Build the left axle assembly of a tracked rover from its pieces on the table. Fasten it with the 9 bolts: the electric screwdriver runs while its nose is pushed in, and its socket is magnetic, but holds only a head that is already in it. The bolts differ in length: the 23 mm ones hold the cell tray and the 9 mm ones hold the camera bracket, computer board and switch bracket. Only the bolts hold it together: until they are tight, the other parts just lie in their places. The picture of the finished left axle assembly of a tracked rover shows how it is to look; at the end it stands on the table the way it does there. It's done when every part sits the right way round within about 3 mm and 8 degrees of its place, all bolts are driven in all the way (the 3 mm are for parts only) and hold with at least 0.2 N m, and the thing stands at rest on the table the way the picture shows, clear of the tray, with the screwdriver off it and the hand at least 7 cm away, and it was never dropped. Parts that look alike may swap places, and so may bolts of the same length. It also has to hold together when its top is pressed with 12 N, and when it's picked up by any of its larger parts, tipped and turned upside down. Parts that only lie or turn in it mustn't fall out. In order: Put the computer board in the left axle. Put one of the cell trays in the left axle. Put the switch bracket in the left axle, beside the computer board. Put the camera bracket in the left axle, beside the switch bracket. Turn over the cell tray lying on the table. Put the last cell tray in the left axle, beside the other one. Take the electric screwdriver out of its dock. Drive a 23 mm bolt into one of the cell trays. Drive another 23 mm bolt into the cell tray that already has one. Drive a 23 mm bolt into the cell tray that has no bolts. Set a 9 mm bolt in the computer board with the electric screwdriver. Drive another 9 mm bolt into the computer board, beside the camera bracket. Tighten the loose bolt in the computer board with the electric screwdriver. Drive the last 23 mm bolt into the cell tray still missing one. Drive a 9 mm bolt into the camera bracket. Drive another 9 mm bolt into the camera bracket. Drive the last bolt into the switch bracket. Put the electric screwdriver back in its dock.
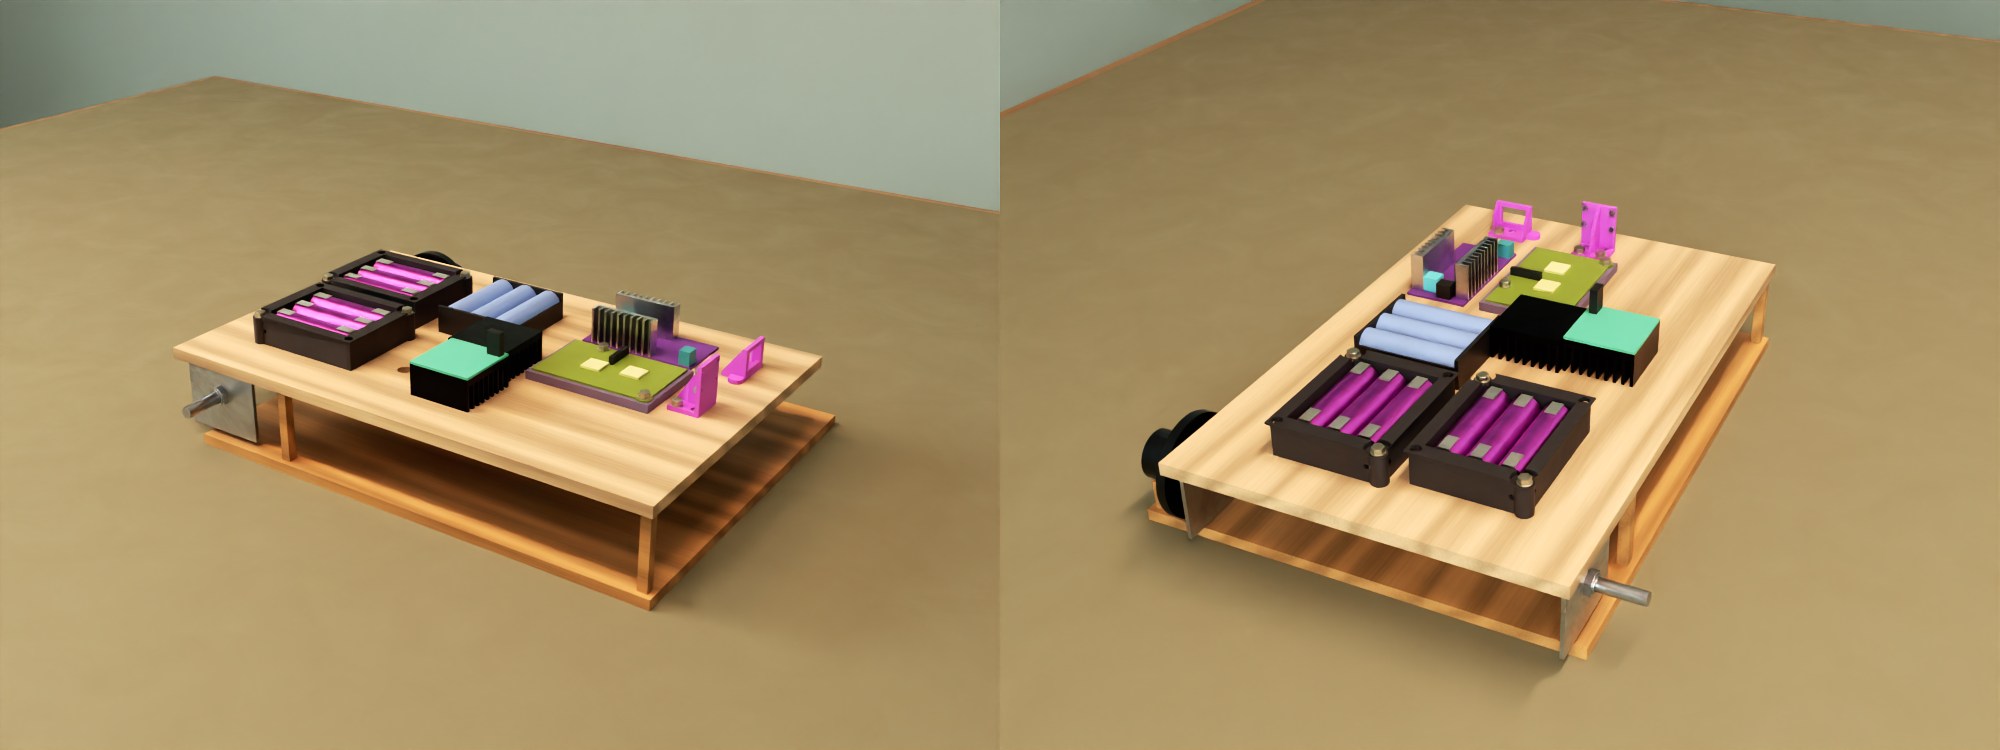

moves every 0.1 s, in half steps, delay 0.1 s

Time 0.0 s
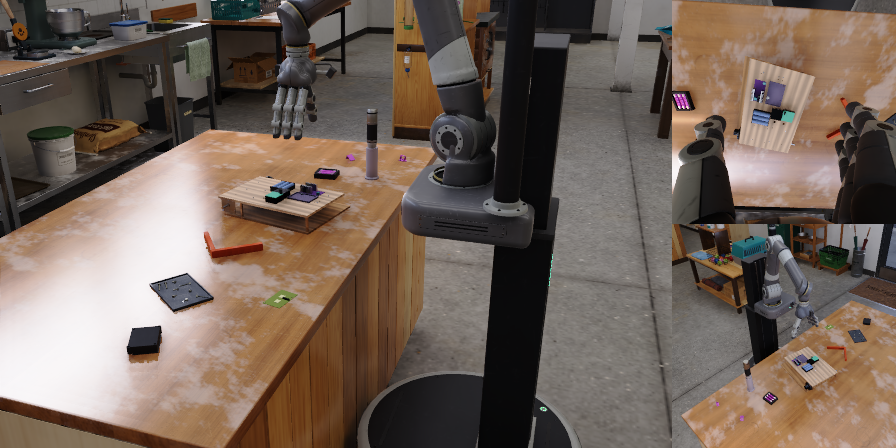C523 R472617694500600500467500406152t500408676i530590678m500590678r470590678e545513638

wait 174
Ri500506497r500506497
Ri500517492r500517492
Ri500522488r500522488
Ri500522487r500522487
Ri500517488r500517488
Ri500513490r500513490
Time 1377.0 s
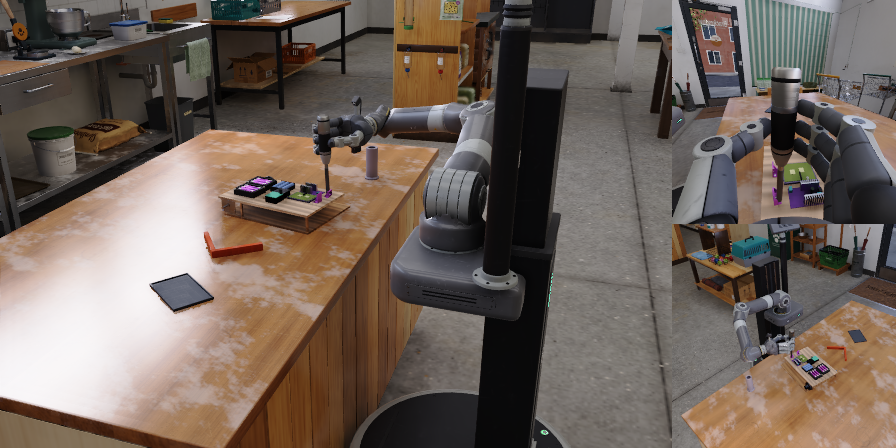C523 R489634710438499422422503562027t500473675i530523678m500524677r470523677e593617688

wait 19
Rm500488497
hold
hold
R502496498
hold
hold
hold
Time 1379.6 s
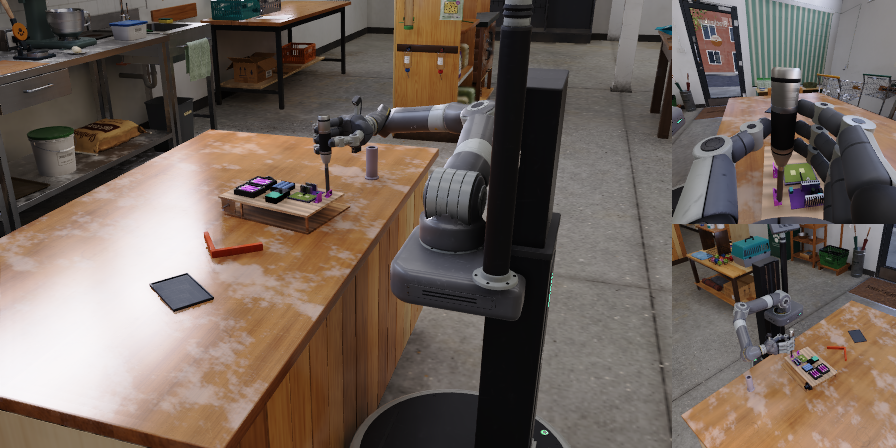C523 R489634710438499422422503562027t500473675i530523678m500524678r470523677e594617688

R500502500
hold
R500502500
hold
hold
hold
hold
hold
R500500500
hold
hold
hold
hold
hold
hold
hold
Rm500488496
hold
hold
hold
hold
hold
hold
hold
hold
hold
hold
Rt500529488
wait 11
R500498498
R500496498
R500494496i500483494
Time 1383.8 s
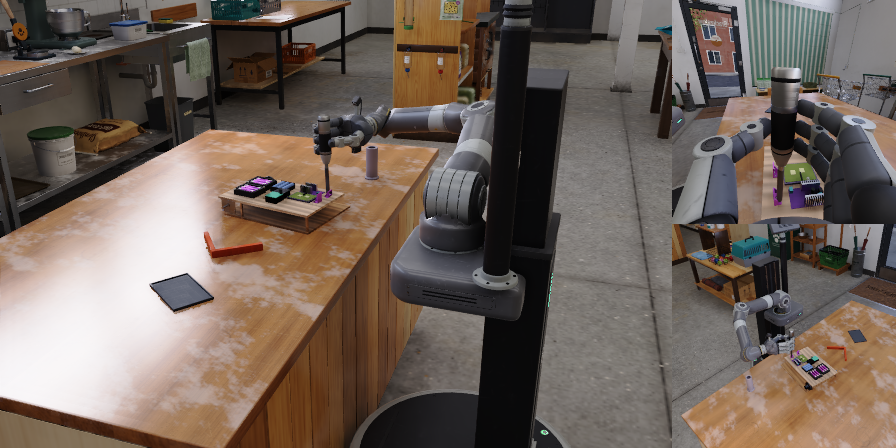C523 R489634710438499422422503562027t500473675i530523678m500524678r470523677e594617688

hold
hold
R498500500
R498502500
Rr500484495
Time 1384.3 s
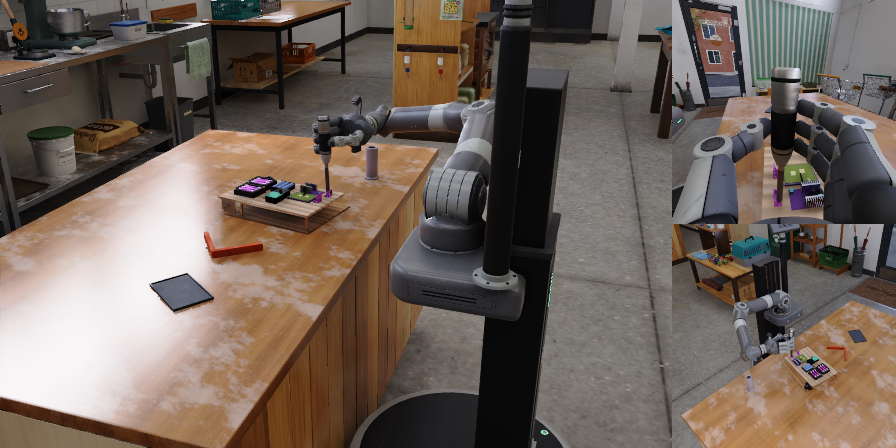C523 R489634710438499422422503562027t500473675i530523678m500524678r470523677e594617688

hold
hold
Rr500483494
hold
hold
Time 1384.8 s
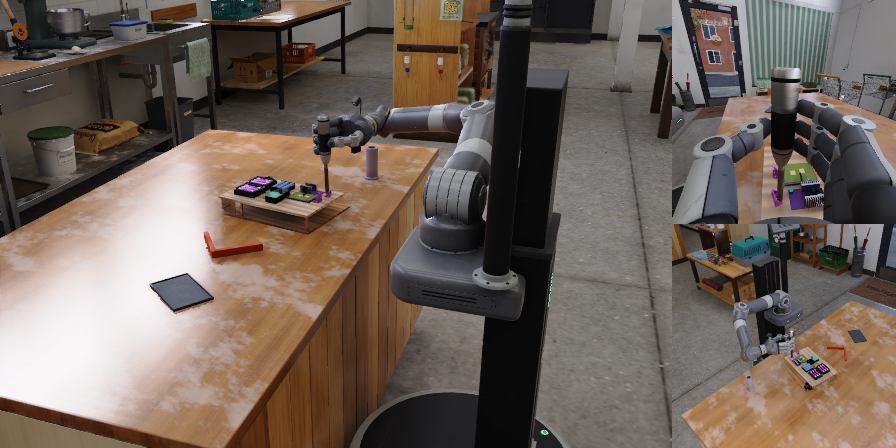C523 R489634710438499422422503562027t500473675i530523678m500524678r470524677e594617688

R500500498
hold
hold
hold
R500500500
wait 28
R500496500
hold
hold
hold
R500502500
hold
hold
hold
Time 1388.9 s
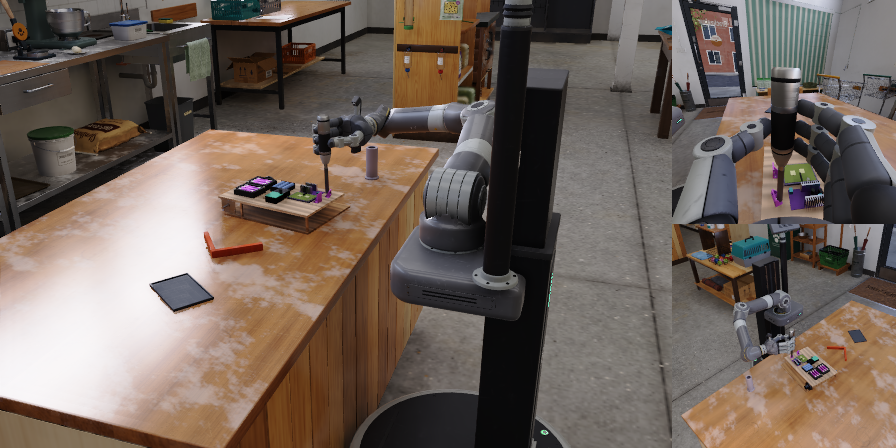C523 R489634710438499422422503562027t500473675i530523678m500524678r470524677e594617688

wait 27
R500498502
R500496502
hold
hold
R500500500
R500502500
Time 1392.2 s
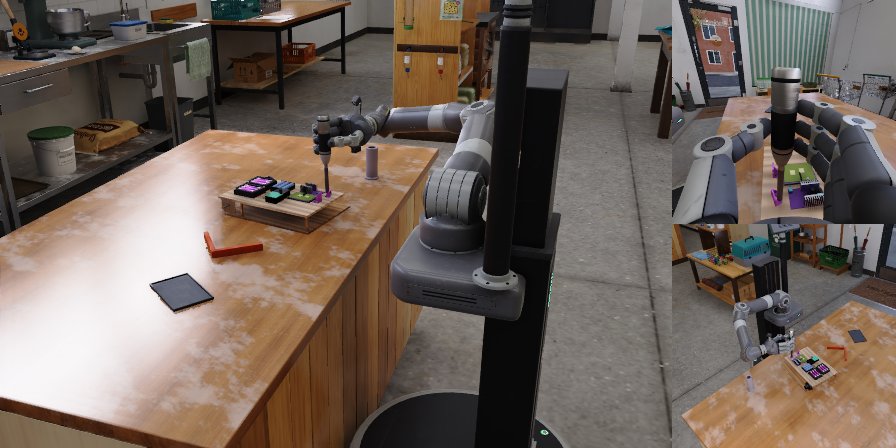C523 R489634710438499422422503562027t500473675i530523678m500524678r470524677e594617688

hold
hold
hold
hold
hold
hold
hold
R500500500
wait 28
R502498500
R502494500
hold
hold
R500498500
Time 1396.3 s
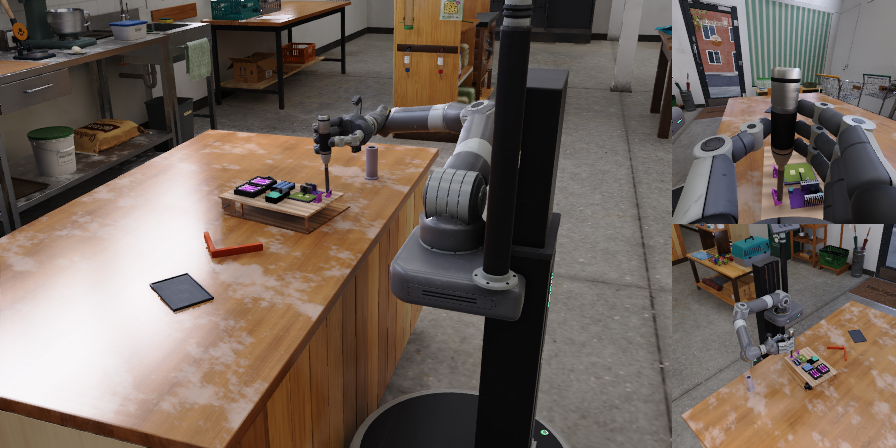C523 R489634710438499422422503562027t500473675i530523678m500524678r470524677e594617688

R500502500
hold
hold
hold
hold
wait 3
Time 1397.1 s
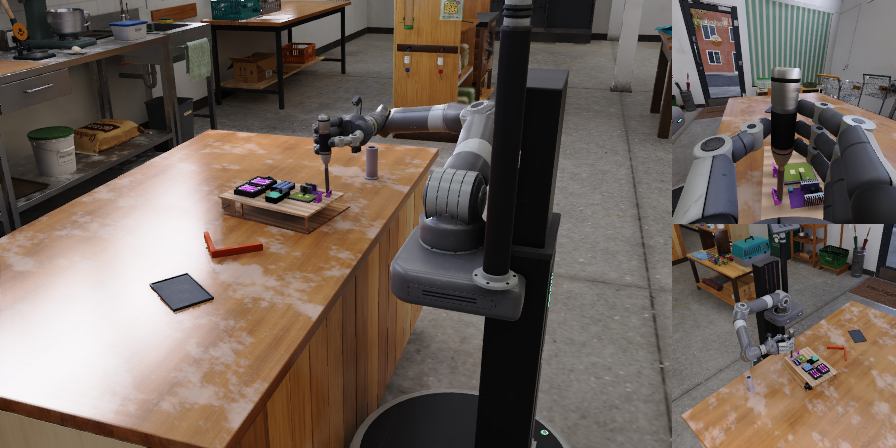C523 R489634710438499422422503562027t500473675i530523678m500524678r470524677e594617688

R500500500
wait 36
R500498496
R500496494
hold
hold
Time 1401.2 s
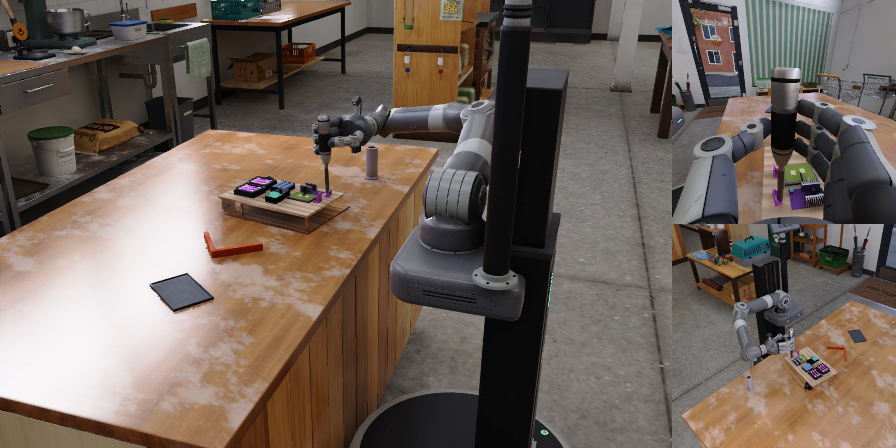C523 R489634710438499422422503562027t500473675i530523678m500524678r470524677e594617688

R500500498
R500502498
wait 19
Ri500484494
hold
hold
Rm500487496
hold
hold
hold
hold
hold
hold
hold
hold
hold
hold
hold
hold
R500500502
R500498504
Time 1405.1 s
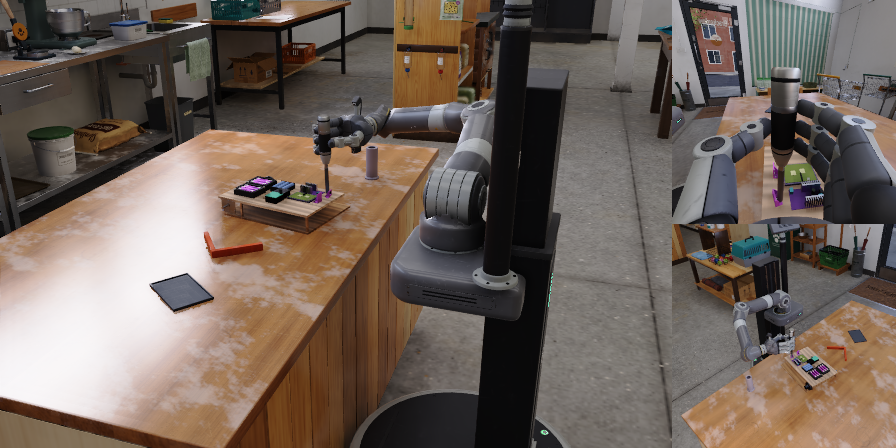C523 R489634709438499422422502562027t500473675i530523678m500524678r470524677e594617688

R500496504
hold
R500498500
R498502498
hold
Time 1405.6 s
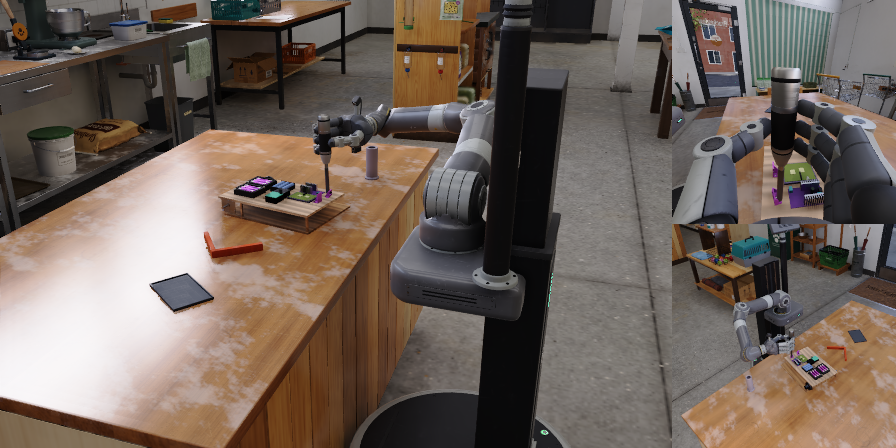C523 R489634710438499422422503562027t500473675i530523678m500524678r470524677e594617688

hold
R500502500
hold
hold
hold
R500500500
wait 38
R500498498
R500494498
hold
R500494500
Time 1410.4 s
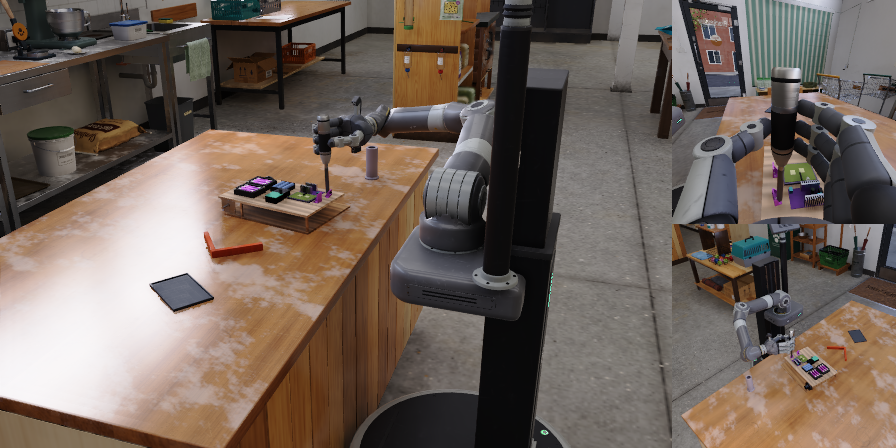C523 R489634710438499422422503562027t500473675i530524678m500524678r470524677e594617688

R500498500
R500502500
hold
hold
hold
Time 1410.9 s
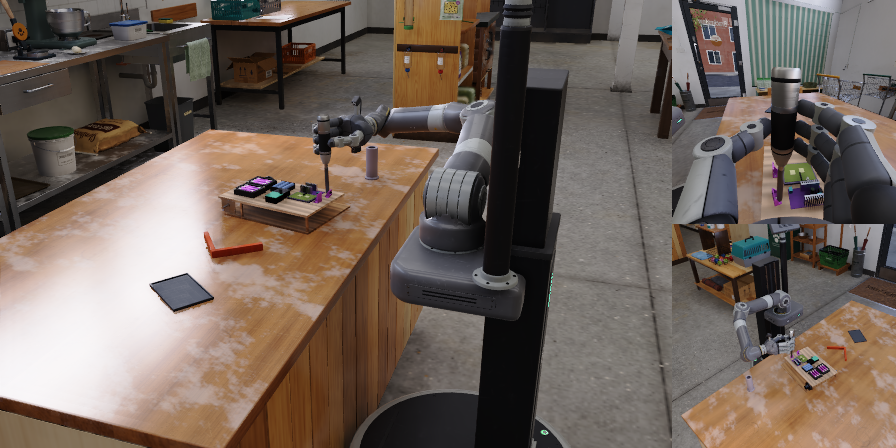C523 R489634710438499422422503562027t500473675i530524678m500524678r470524677e593617688

hold
hold
hold
hold
R500500500
hold
hold
hold
hold
hold
hold
hold
hold
hold
hold
hold
hold
hold
Ri500484495
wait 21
R500498498
R502496496
R502494496t500528488
hold
R500500500i500483494
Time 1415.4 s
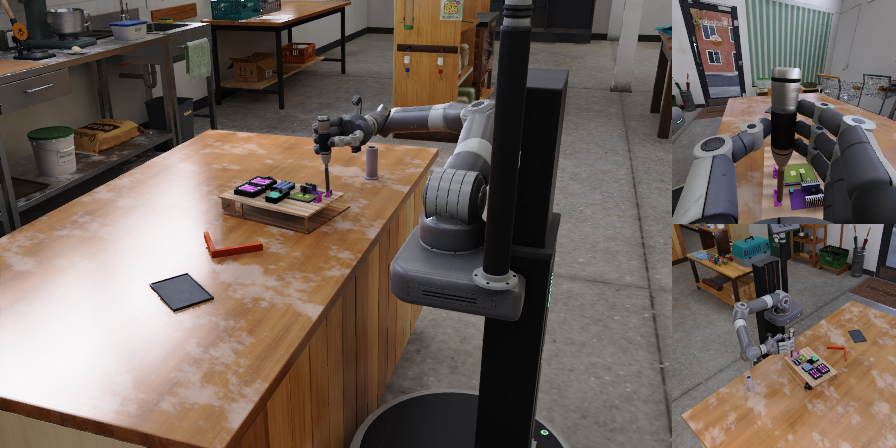C523 R489634710438499422422503562027t500473675i530524678m500524678r470524677e594616688

R498504500
R498504498
hold
hold
hold
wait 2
